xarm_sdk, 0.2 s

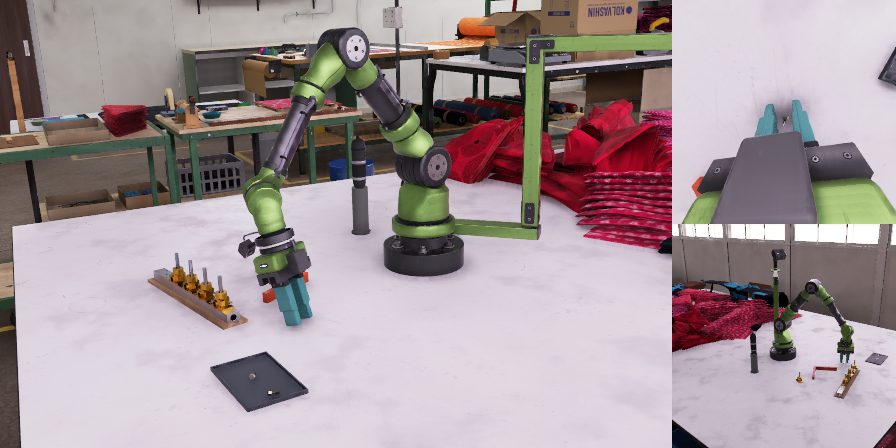R 361 -130 16, 5 27 -96, 98 -18 0, 24. Camera 1451 399 540, -89 -36 -29, -37 93 -4
arm.set_servo_cartesian([361.0, -129.6, 15.8, 179.9, -16.1, 79.7])
arm.set_gripper_position(219)

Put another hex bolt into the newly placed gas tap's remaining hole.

arm.set_servo_cartesian([360.7, -130.6, 16.9, 180.5, -14.4, 78.6])
